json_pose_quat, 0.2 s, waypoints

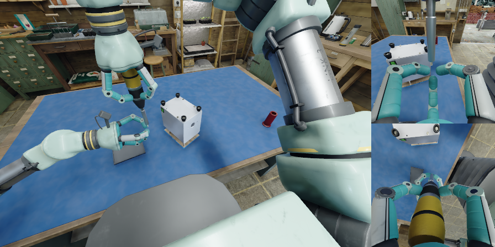R 419 8 367, 2 -3 -100, -99 17 -3, 31, tips 0 -31 134, 20 8 133, -13 12 131. L 424 5 223, 8 -98 -19, -85 -17 49, 14, tips 0 15 133, 13 -8 133, -13 -7 132. Base. Head -19 47. Camera 102 -24 572, 65 -22 -73, -32 -95 0
{"right": {"position": [0.419, 0.008, 0.367], "rotation": [0.001, 0.644, -0.765, 0.017], "gripper": 0.031, "thumb": [0.000, -0.031, 0.134], "index": [0.020, 0.008, 0.133], "middle": [-0.013, 0.012, 0.131]}, "left": {"position": [0.424, 0.005, 0.223], "rotation": [0.538, 0.683, -0.356, 0.342], "gripper": 0.014, "thumb": [0.000, 0.015, 0.133], "index": [0.013, -0.008, 0.133], "middle": [-0.013, -0.007, 0.132]}, "base": [0.000, 0.000, 0.000], "head": [-0.328, 0.814]}

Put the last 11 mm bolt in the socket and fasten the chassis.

{"right": {"position": [0.446, -0.009, 0.389], "rotation": [0.002, 0.638, -0.770, 0.017], "gripper": 0.016, "thumb": [0.000, -0.014, 0.127], "index": [0.001, -0.005, 0.116], "middle": [0.001, -0.002, 0.115]}, "left": {"position": [0.422, 0.023, 0.219], "middle": [-0.013, -0.008, 0.132]}, "head": [-0.325, 0.814]}
